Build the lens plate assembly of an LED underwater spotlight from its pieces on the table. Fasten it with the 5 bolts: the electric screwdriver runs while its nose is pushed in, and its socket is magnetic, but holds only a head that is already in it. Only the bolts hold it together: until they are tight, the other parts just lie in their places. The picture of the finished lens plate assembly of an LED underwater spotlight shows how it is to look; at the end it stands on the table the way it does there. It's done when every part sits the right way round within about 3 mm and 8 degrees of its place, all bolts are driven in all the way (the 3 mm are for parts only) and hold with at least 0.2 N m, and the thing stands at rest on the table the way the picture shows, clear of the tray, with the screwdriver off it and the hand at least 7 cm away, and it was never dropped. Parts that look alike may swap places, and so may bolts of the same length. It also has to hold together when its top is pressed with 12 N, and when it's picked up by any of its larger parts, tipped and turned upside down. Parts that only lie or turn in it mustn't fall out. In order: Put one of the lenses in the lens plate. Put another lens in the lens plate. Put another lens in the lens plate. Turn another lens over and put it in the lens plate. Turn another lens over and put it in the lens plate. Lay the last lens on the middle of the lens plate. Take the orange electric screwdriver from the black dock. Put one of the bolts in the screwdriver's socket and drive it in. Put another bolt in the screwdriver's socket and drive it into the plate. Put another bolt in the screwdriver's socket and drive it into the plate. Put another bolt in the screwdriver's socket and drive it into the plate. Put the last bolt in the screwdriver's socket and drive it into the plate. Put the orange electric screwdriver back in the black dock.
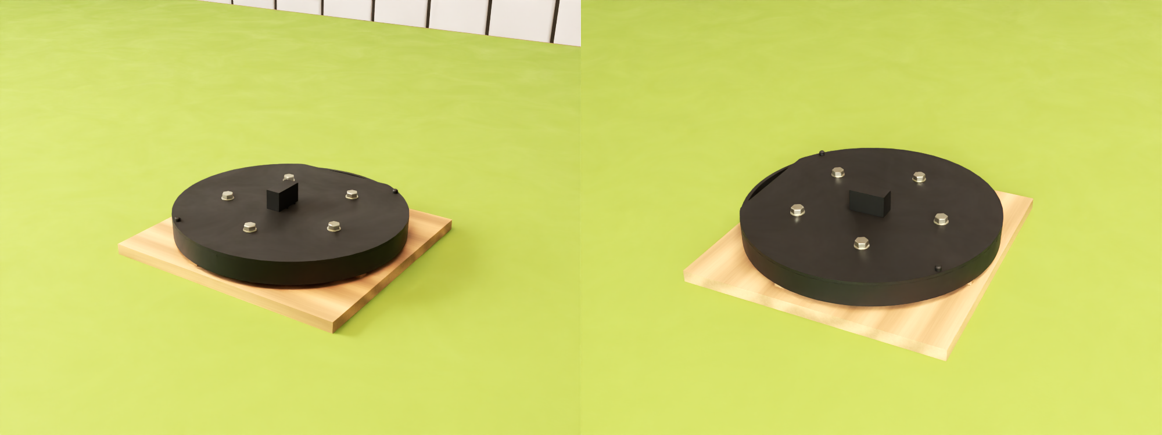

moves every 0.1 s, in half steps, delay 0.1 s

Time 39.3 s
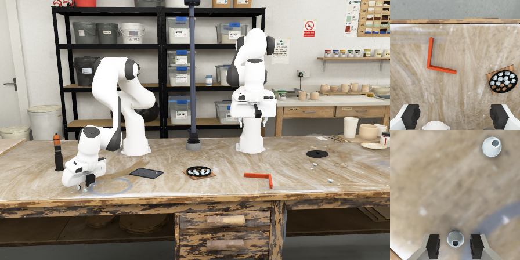C514 R372651595473594521563500578034e400523670 L563584605500600500400500496080e585494717

R500504500
R502504500
R502504500
R500504500
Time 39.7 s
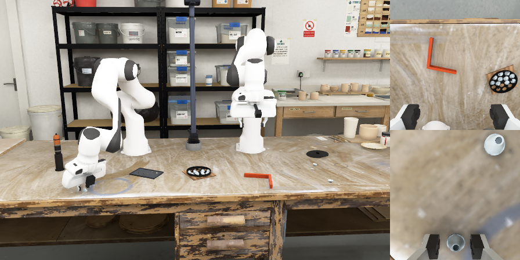C514 R372653595473594521563500578034e400524669 L563584605500600500400500496080e585494717

R500504500
R500504500
R500504500
hold
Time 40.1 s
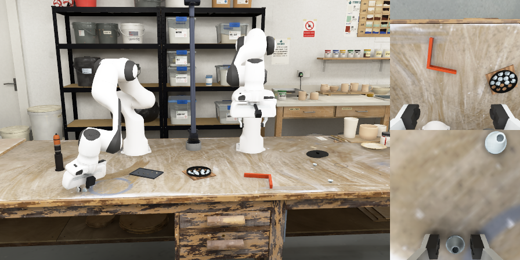C514 R372653595473594522563500578034e400524669 L563584605500600500400500496080e585494717

R500504500
hold
hold
R500502502
R500504502
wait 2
R500500500
hold
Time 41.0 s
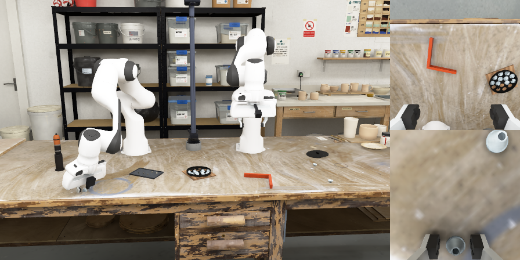C514 R372654595473594522563500578034e400525669 L563584605500600500400500496080e585494717

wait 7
R500500500500500500496
hold
R500500500500500500496
hold
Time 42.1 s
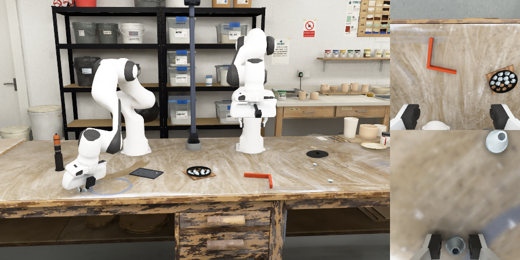C514 R372654595473594522563500578027e400525669 L563584605500600500400500496080e585494717

R500500500500500500496
hold
R500500500500500500496
hold
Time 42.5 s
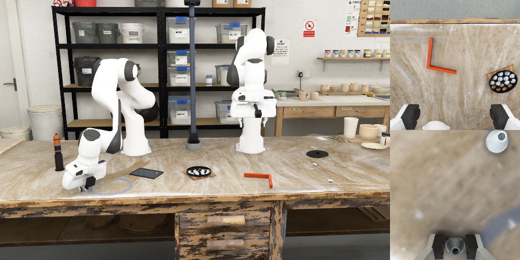C514 R372654595473594521563500578022e400525669 L563584605500600500400500496080e585494717

R500500500500500500496
hold
R500500500500500500496
hold
R500500500500500500505
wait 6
R500492502
R500482502
R500462500
R502448500
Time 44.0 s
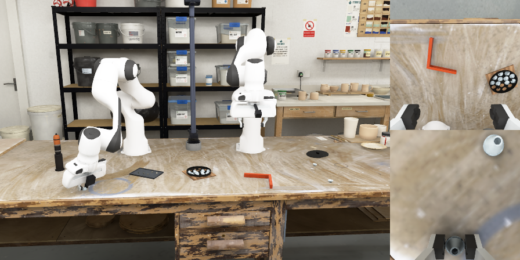C514 R372651595473594521563500578021e400523669 L563584605500600500400500496080e585494717

R514448507502498502500
R533462516504498502500
R562480530506496504500
R584490537506496506500
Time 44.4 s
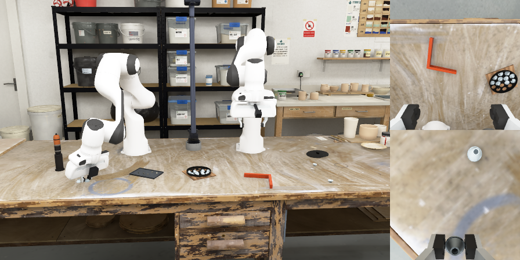C514 R377642597472593522562500578021e402517674 L563584605500600501400500496080e585494717

R597494542507494509500
R599494545507494509500
R599494544507494508500
R599498546507496508500
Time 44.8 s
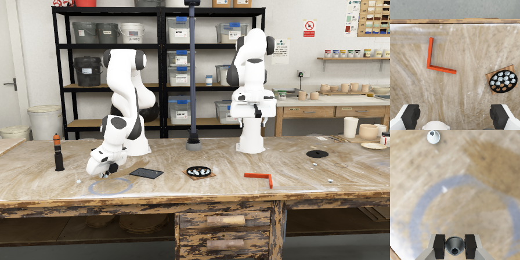C514 R397641606466591525559500581021e410512679 L563584605500600501400500496080e585494717

R599496546507496508500
R599494548507494508500
R601494547505494508500
R601496549507494508500
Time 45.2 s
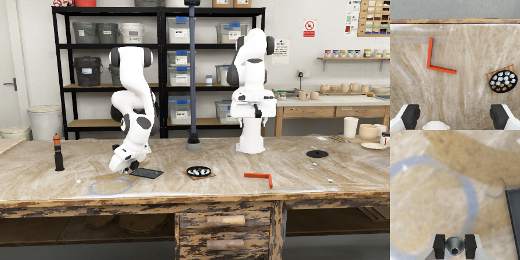C514 R417640616459587527556501583021e418509682 L563584605500600501400500496080e585494717

R601496549507496508500
R603494547507496508500
R603496545507496508500
R605498545507494508500
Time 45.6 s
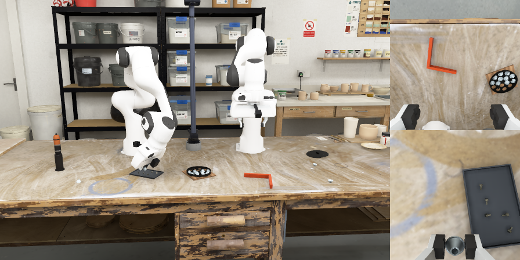C514 R439639626453583530553500585021e426509685 L563584605500600501400500496080e585494717

R605500545505494508500
R603500545505494508500
R599498542505496510500
R597498544507496510500
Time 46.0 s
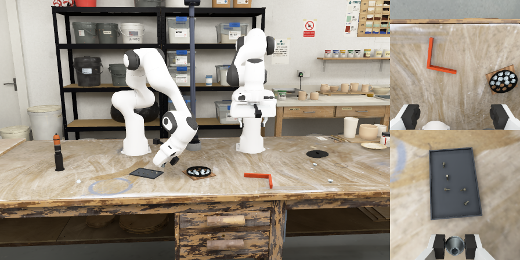C514 R460639635447579531550500587021e434511685 L563584605500600501400500496080e585494717

R595496544507494510500
R593496544507494510500
R587498542505496508500
R580498539503496508500
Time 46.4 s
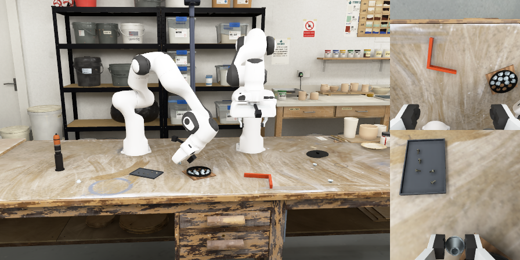C514 R480638645440573532547500588021e444517685 L563584605500600500400500496080e585494717

R558502526504498506500
R537508514
R516522505502500502500
R510530503
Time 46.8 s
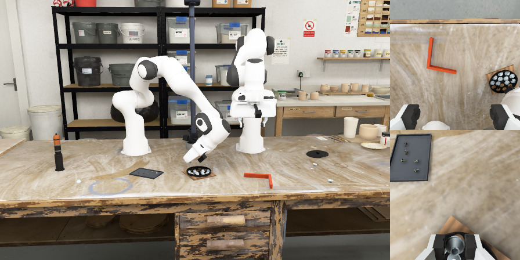C514 R491639649437570533546500589021e451522685 L563584605500600500400500496080e585494717

R504534502
R502528500
R500518500
R500506500
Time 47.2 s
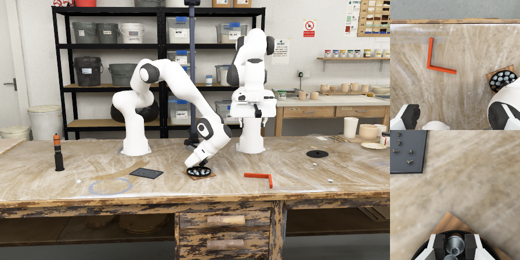C514 R492645650436570533546500589021e453526683 L563584605500600500400500496080e585494717

hold
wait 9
R500502500
R498506502
R498508502
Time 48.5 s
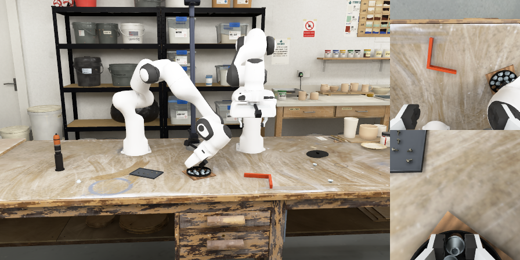C514 R492646650436570533546500589021e453527683 L563584605500600500400500496080e585494717

R498510502
R500510502
R500510502
R500508502
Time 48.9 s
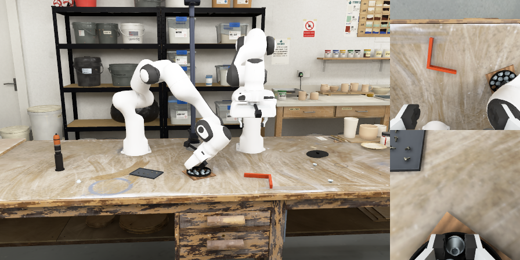C514 R491648650436570533546500589021e454527682 L563584605500600500400500496080e585494717

R500506502
R500506502
R500504500
R500504498
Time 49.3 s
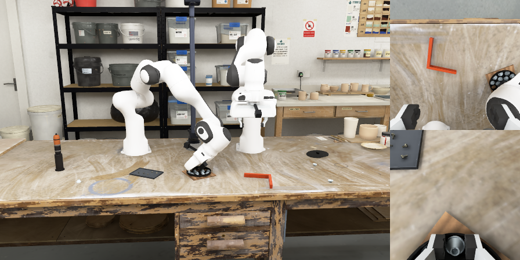C514 R491649651436570533546500589021e454528682 L563584605500600500400500496080e585494717

hold
R500502500
R502502500
hold
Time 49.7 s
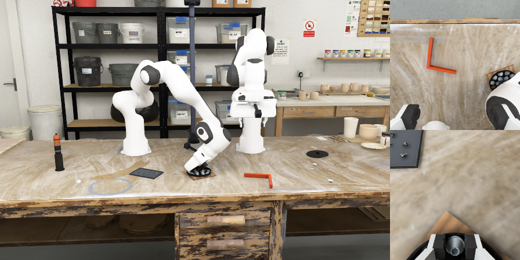C514 R491650650436570533546500589021e454529682 L563584605500600500400500496080e585494717

hold
R502500498
hold
R502500500
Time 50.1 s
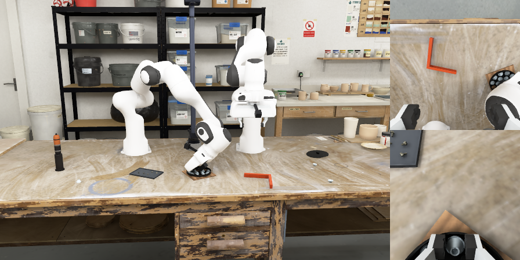C514 R492650650436570533546500589021e454529682 L563584605500600500400500496080e585494717

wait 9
R500500500
R500498500
R498498500
R498500500
hold
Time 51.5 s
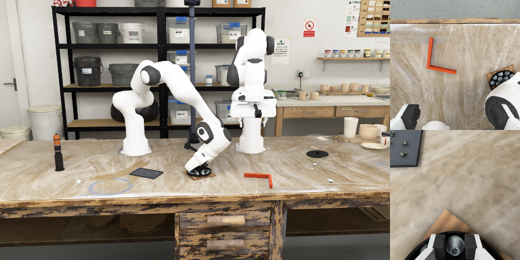C514 R492649650436570533546500589021e454529682 L563584605500600500400500496080e585494717

R500502498
R500502498
R502502500
hold
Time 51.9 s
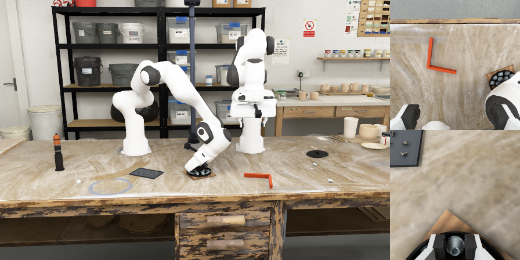C514 R492650650436570533546500589022e454529682 L563584605500600500400500496080e585494717

R504500500
hold
hold
hold
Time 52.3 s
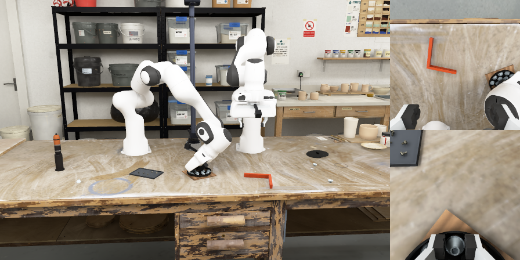C514 R492650650436570533546500589021e455529682 L563584605500600500400500496080e585494717

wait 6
R502500498500500500514
R502500498500500500504
R500500500
hold
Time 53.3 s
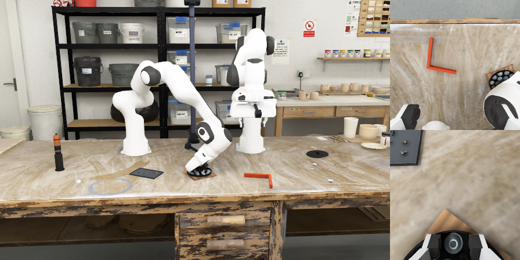C514 R493650650436570533546500589027e455529682 L563584605500600500400500496080e585494717

hold
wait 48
R500498500
R500490500
R500478500
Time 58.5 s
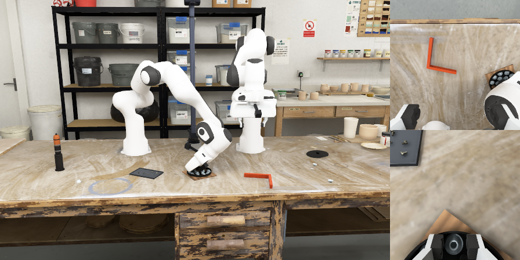C514 R492650650436570533546500589025e455529682 L563584605500600500400500496080e585494717

R500458500
R496446500500500500508
R482450497500500498500
R462466494498502498500
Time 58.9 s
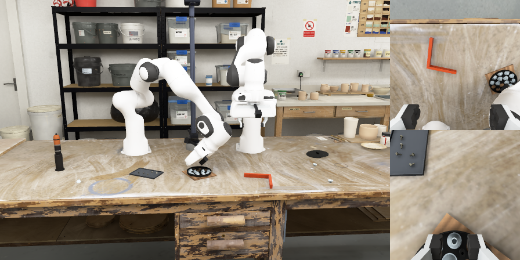C514 R492641650437570532545500589033e453525684 L563584605500600500400500496080e585494717

R439482488496504496500
R419494483497504492500
R401500478497504490500
R393500475497504492500
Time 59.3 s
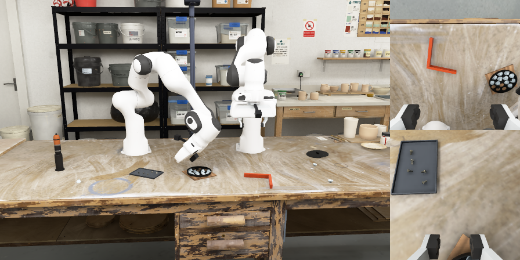C514 R478638647440574532547500588033e445516686 L563584605500600500400500496080e585494717

R391500475495504492500
R391504477495504490500
R397504477495504490500
R399504479495506492500
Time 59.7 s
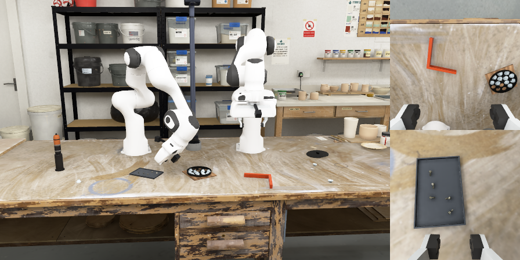C514 R455638642446578531549500587033e435509689 L563584605500600500400500496080e585494717

R397500481495506492500
R393498479495504492500
R393500479495504492500
R395504479493504492500
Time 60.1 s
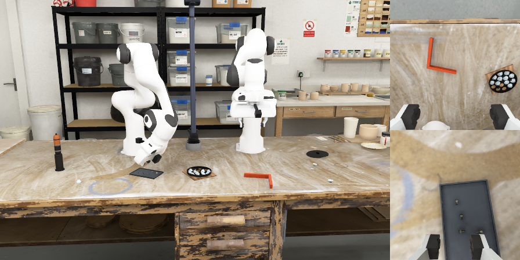C514 R434638638452583530552499585033e425504691 L563584605500600500400500496080e585494717

R391502477493506492500
R391500475495504492500
R391500477495504492500
R395502479495504492500
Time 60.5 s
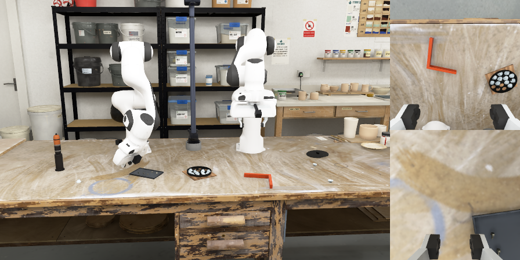C514 R411639633458587528555500584033e417502692 L563584605500600500400500496080e585494717

R395506481494506494500
R395508479492506493500
R395506481493506492500
R395502481493504492500
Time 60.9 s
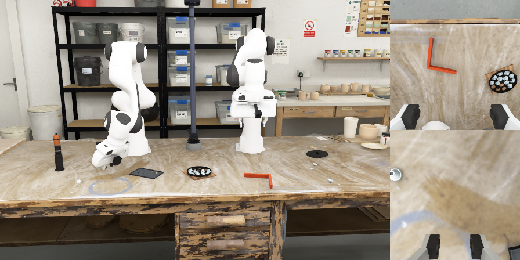C514 R389640629464590525558500581033e410503691 L563584605500600500400500496080e585494717

R393502479494504494500
R395502477494504494500
R405502476494506494500
R421502479494504496500
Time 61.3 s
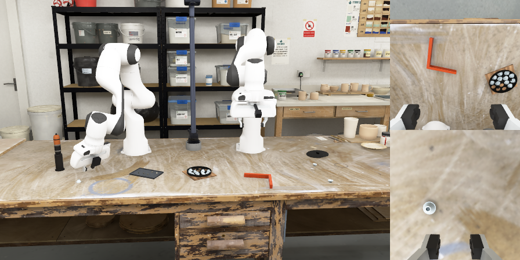C514 R368640624470593523560499580033e402505688 L563584605500600500400500496080e585494717

R447508487496502498500
R468514494
R486528499498502500500
R492536499
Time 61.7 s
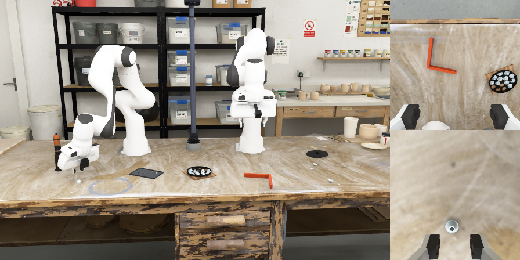C514 R357642622473594522562500579033e397508686 L563584605500600500400500496080e585494717

R496536500
R498526498
R500514498
R502506500
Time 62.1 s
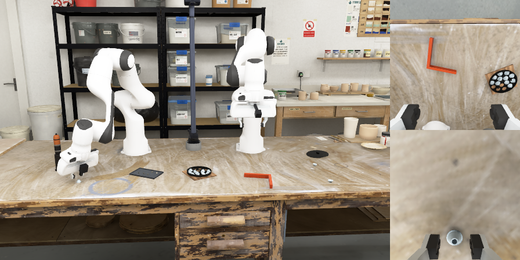C514 R356649622473594522562500578033e396511681 L563584605500600500400500496080e585494717

hold
hold
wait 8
R500504498
R500508498
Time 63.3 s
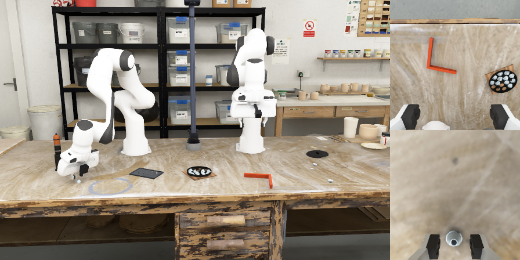C514 R357649622473594521562500578033e396512681 L563584605500600500400500496080e585494717

R502510498
R502510498
R502510500
R500510502
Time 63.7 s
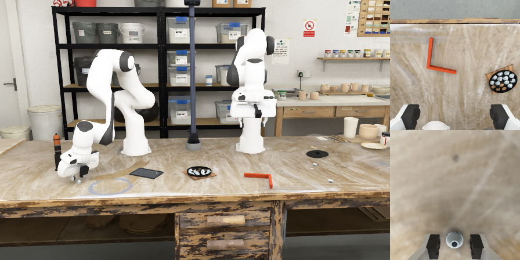C514 R357651621473594521562500578033e395513680 L563584605500600500400500496080e585494717

R500506500
R500504500
R500502500
R500502500
